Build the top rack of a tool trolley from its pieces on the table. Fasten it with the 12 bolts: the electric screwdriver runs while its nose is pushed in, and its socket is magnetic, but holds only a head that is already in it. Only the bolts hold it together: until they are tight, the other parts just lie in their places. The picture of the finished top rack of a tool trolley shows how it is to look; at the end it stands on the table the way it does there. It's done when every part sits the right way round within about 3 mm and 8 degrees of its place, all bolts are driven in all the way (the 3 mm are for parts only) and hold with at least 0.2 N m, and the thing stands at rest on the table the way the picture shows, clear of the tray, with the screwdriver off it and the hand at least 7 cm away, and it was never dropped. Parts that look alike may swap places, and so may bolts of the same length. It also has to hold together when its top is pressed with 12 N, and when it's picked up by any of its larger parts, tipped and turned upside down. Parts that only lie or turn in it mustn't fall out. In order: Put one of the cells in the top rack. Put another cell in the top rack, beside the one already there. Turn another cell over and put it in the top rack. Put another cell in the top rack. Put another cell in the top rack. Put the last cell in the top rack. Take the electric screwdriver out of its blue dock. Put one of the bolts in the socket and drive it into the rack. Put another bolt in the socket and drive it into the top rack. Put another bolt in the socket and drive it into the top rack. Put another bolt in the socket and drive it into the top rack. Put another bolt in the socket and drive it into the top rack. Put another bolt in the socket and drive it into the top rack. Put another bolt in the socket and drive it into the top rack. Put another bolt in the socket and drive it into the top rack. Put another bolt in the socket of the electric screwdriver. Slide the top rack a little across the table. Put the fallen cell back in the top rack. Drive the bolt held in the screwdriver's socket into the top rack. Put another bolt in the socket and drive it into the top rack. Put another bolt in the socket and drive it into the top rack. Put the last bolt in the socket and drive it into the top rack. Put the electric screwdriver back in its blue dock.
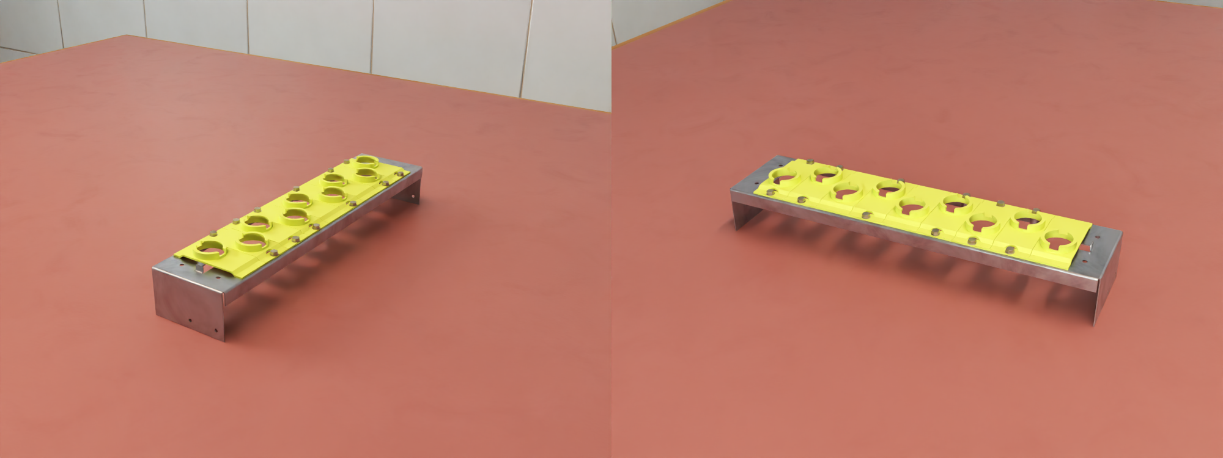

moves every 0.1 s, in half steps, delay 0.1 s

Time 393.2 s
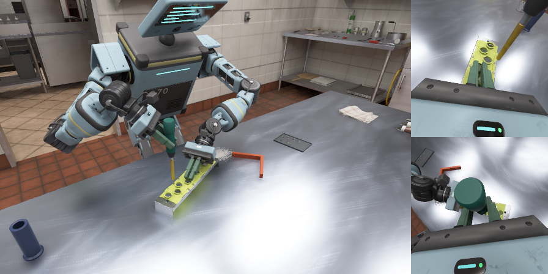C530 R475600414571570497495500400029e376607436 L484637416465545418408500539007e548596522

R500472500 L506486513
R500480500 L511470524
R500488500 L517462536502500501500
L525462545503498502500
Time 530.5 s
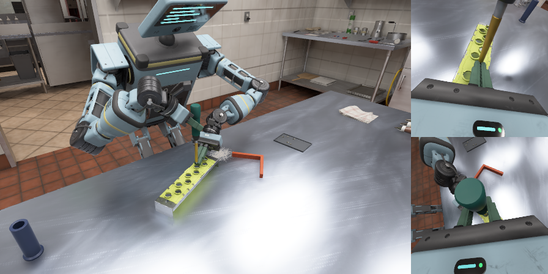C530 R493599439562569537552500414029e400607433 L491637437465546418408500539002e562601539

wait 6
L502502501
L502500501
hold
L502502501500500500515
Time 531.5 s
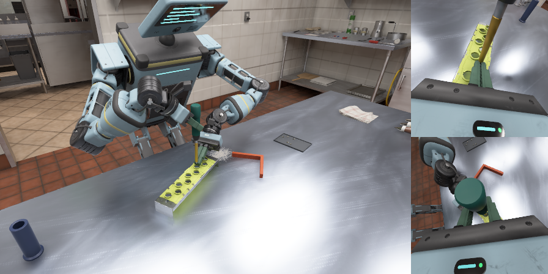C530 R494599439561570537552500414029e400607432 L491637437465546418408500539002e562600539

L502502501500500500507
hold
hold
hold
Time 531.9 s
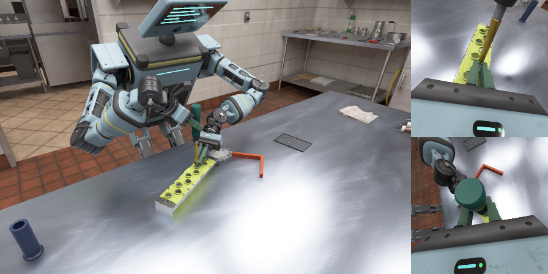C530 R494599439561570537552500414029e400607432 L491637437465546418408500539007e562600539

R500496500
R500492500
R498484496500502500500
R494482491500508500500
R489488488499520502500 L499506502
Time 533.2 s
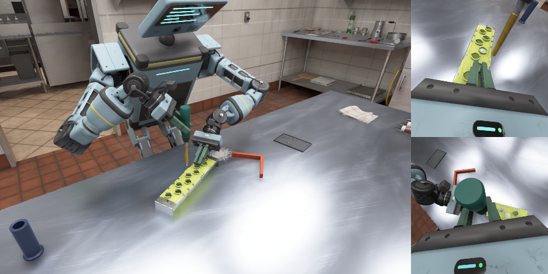C530 R486599434572570497496500400029e386608434 L491637437465545418408500539006e562601539

R500510500
hold
R500500500
hold
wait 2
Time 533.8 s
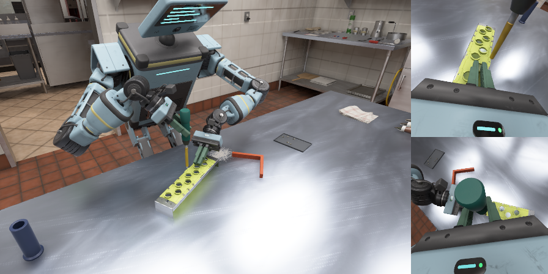C530 R485601434572570497495501400029e384609435 L491637437465545418408500539006e562601539

hold
hold
hold
hold
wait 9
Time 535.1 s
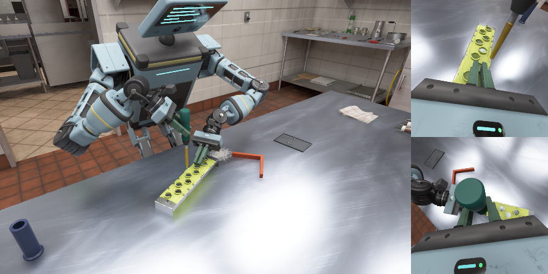C530 R485601434572570497495500400029e384609435 L491637437465545418408500539007e562601539

hold
hold
hold
hold
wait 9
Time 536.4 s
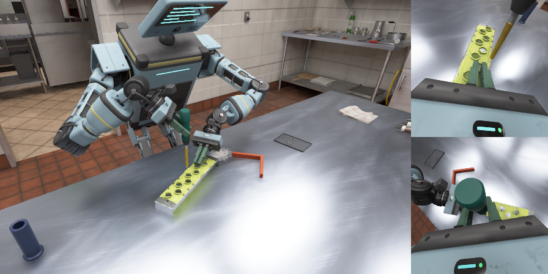C530 R485601434572570497495501400029e384609435 L491637437465545418408500539007e562601539

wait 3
R500502500
R500506500
R500508500
R500508500
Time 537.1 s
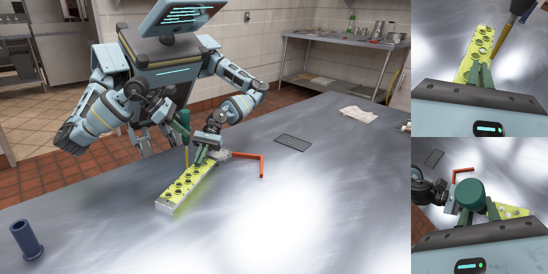C530 R485602434572570497495501400029e384610435 L491637437465545418408500539007e562601539

R498506499
hold
hold
hold
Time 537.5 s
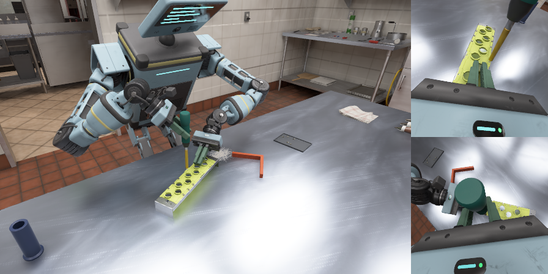C530 R485604434572570497495501400029e383610436 L491637437465545418408500539007e562601539

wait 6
R501500498
hold
R502500501
R502502501
hold
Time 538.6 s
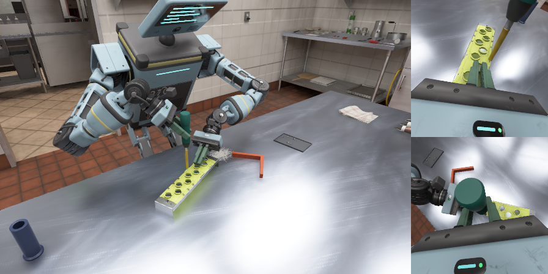C530 R486604433572570497495501400029e383610436 L491637437465545418408500539007e562601539

R501502498
hold
R502500501
R501498503
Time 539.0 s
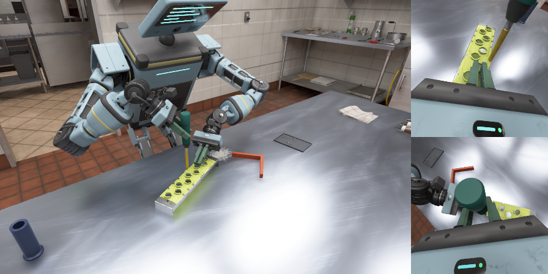C530 R486604433572570497495501400029e383610436 L491637437465545418408500539007e562601539

R497498501
R497500501
R498502499
R499502497
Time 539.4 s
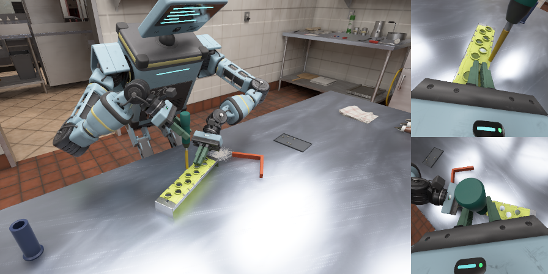C530 R485604434572570497495500400029e383611436 L491637437465545418408500539007e562601539

hold
R501500498
R502502501
hold
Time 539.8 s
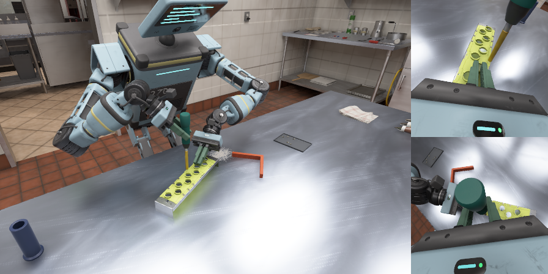C530 R485605433572570497495501400029e383611436 L491637437465545418408500539007e562601539

hold
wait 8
R501500498
R502500497
R505500496
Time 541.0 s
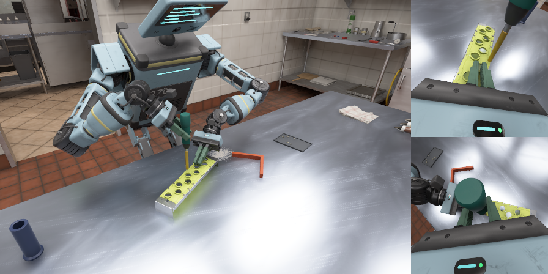C530 R486605434572570497495501400029e383611436 L491637437465545418408500539007e562601539

hold
R504500501
R502498501
R499498502
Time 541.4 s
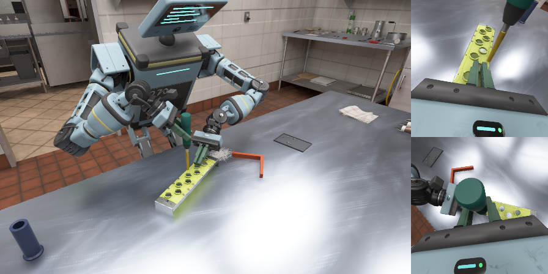C530 R486605433571570497495501400029e384611436 L491637437465545418408500539007e562601539

R497500501
R497500498
hold
R501500496
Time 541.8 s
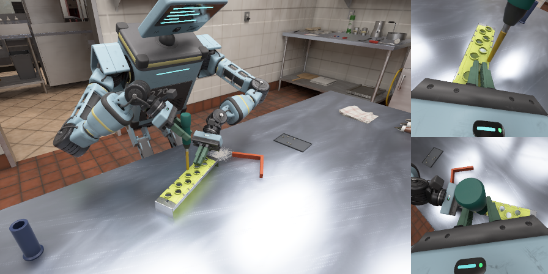C530 R486605433572569497495501400029e383611436 L491637437465545418408500539007e562601539

R502502497
R503502499
hold
R500500500
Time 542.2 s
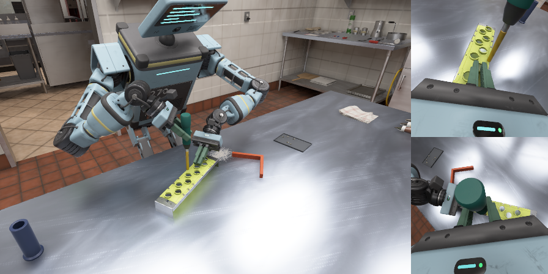C530 R486605433572570497495501400029e383611436 L491637437465545418408500539007e562601539

R500500500
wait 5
Re497494498
hold
hold
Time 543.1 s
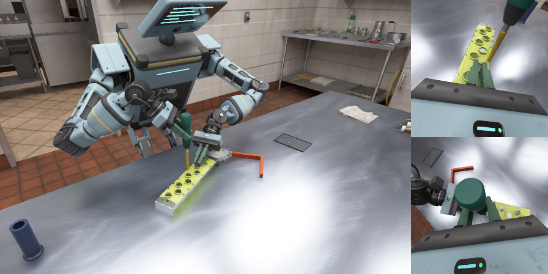C530 R486605433572570497495501400029e383610436 L491637437465545418408500539007e562601539

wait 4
R500502500
R500506500
hold
R501508498
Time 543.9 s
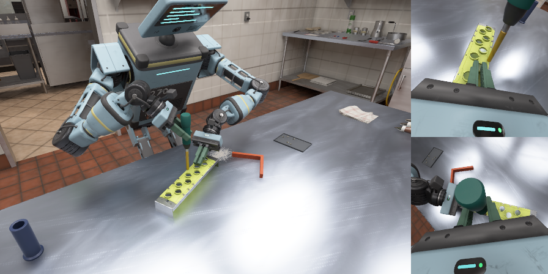C530 R486605433572569497495501400029e383610436 L491637437465545418408500539007e562601539

hold
hold
R501508498
hold
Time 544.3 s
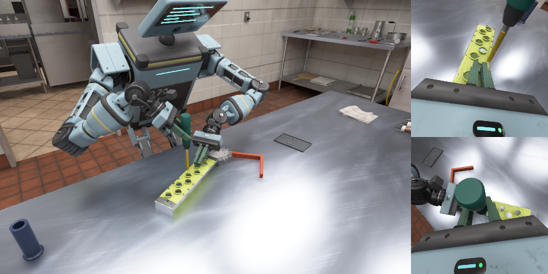C530 R486605433572569497495501400029e382610436 L491637437465545418408500539007e562601539

hold
R501508498
hold
hold
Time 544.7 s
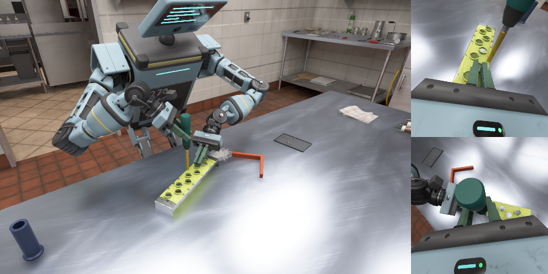C530 R486606433572569497495501400029e382611436 L491637437465545418408500539007e562601539

R503508499
hold
R501508498
R501508498
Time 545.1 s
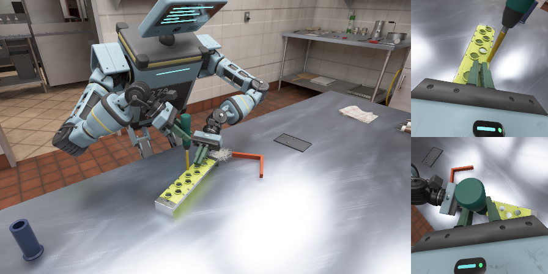C530 R486606433572569497495501400029e382611436 L491637437465545418408500539007e562601539

hold
hold
R503508499
hold
